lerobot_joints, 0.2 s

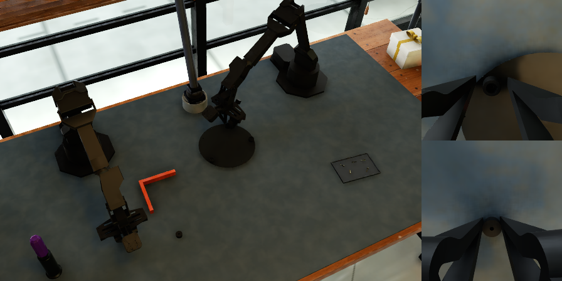R joints 4 21 104 0 56 0, 465 -444 12, -1 0 -100, -6 100 0, 20. L joints 75 22 100 0 59 0, 170 64 20, 0 2 -100, 96 27 0, 38. Camera 1222 -504 1310, -59 28 -76, 43 90 0
{"right_j1.pos": 3.6, "right_j2.pos": 20.8, "right_j3.pos": 104.1, "right_j4.pos": 0.2, "right_j5.pos": 55.6, "right_j6.pos": 0.2, "right_grip.pos": 30, "left_j1.pos": 74.8, "left_j2.pos": 22.4, "left_j3.pos": 99.7, "left_j4.pos": 0.0, "left_j5.pos": 58.9, "left_j6.pos": 0.3, "left_grip.pos": 57}

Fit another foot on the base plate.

{"right_j1.pos": 3.6, "right_j2.pos": 19.5, "right_j3.pos": 104.0, "right_j4.pos": 1.3, "right_j5.pos": 57.1, "right_j6.pos": -1.0, "right_grip.pos": 23, "left_j1.pos": 74.6, "left_j2.pos": 21.5, "left_j3.pos": 99.2, "left_j4.pos": 0.7, "left_j5.pos": 60.2, "left_j6.pos": 0.3, "left_grip.pos": 61}
